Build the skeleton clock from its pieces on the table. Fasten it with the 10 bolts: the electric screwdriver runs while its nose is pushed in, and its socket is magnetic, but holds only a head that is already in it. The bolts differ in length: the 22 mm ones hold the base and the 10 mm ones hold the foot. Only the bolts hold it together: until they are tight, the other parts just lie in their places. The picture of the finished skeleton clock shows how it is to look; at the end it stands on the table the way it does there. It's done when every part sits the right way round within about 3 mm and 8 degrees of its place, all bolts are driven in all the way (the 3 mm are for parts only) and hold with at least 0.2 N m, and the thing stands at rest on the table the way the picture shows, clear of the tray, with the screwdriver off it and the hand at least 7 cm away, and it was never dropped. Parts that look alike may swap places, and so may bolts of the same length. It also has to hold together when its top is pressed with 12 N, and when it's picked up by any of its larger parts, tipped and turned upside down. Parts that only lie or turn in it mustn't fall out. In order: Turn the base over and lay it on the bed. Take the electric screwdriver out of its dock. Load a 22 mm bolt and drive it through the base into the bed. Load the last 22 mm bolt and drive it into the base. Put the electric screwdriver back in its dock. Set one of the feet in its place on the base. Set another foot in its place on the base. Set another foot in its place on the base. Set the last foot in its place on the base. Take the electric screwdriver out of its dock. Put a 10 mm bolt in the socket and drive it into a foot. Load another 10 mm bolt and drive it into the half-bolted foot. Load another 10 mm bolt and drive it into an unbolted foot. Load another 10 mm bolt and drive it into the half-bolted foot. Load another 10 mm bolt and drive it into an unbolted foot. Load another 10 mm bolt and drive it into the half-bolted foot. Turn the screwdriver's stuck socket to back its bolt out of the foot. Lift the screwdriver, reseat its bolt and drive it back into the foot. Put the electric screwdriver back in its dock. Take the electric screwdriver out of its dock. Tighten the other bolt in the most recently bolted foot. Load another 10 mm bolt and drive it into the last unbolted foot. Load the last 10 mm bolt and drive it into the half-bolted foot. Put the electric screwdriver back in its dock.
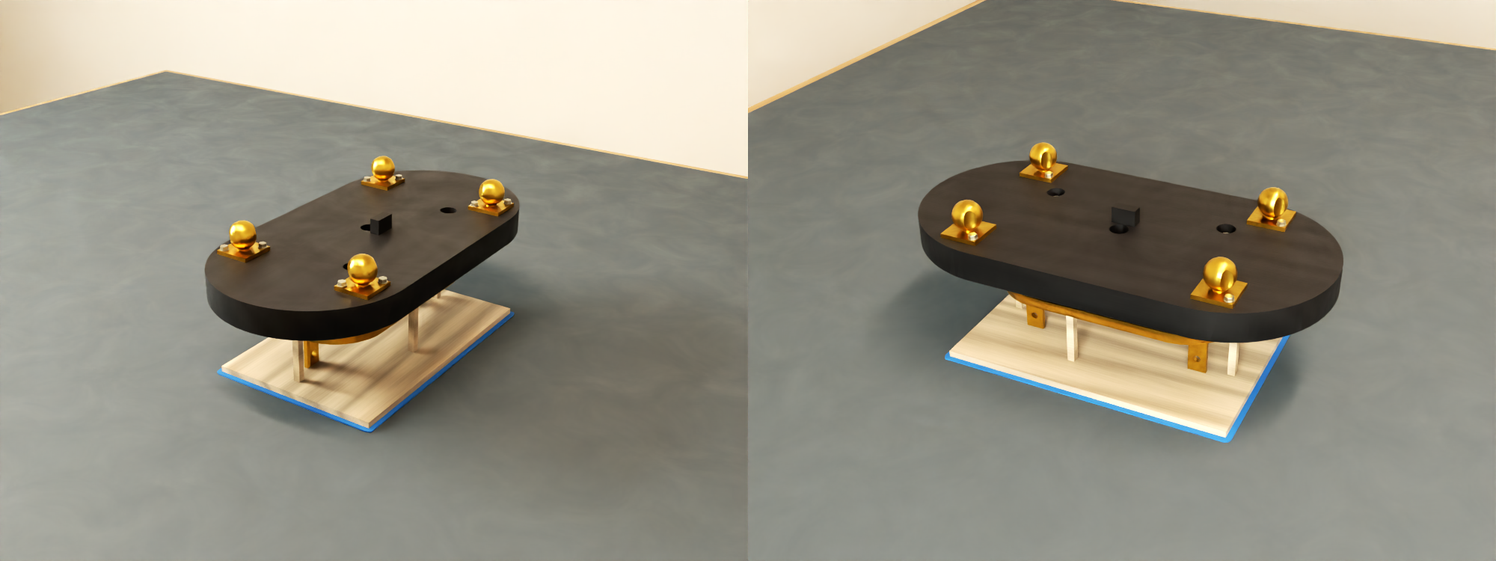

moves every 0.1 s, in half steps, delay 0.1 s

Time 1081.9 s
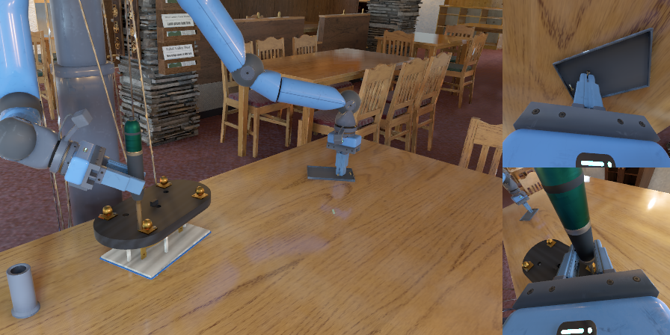C523 R451590452590542516517500401030e368573516 L579639588501600498419502558002e502559589

hold
hold
hold
hold
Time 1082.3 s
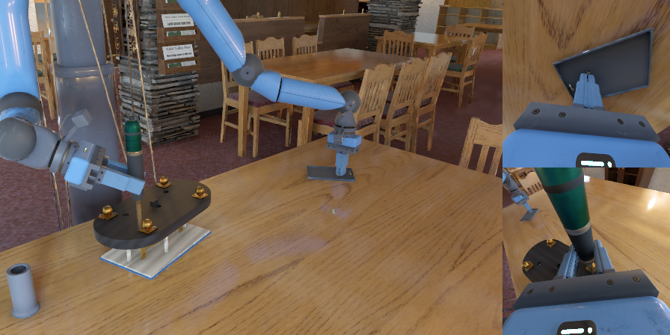C523 R451590452590542516517500401030e368573516 L579639588501600498419502558002e502559589

hold
hold
hold
hold
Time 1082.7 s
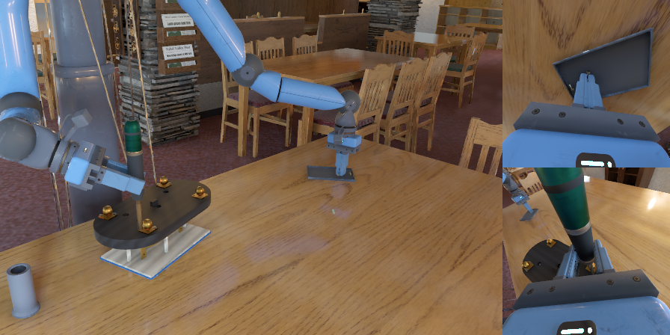C523 R451590452590542516517500402030e368573516 L579639588501600498419502558002e502559589

hold
hold
hold
hold
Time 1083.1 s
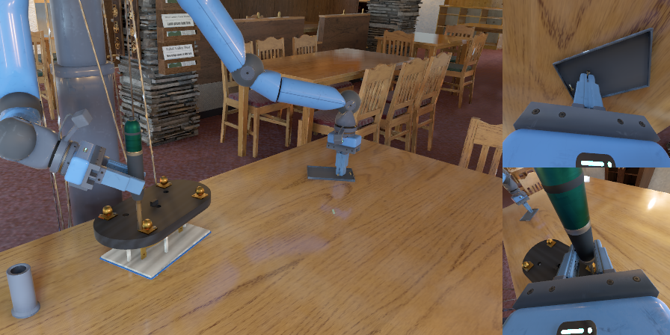C523 R451590452590542516517500401030e368573516 L579639588501600498419502558002e502559589

hold
hold
hold
hold
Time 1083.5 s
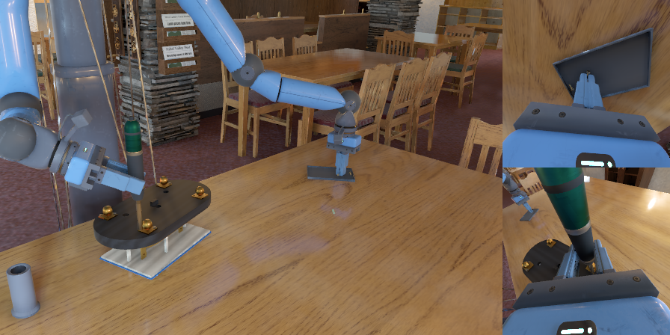C523 R451590452590541516517500401030e368573516 L579639588501600498419502558002e502559589

hold
hold
hold
R501518504
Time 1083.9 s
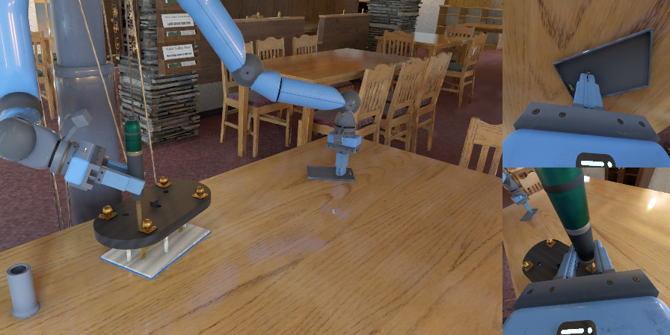C523 R451590452590541516517500401030e368573516 L579639588501600498419502558002e502559589

hold
hold
hold
hold
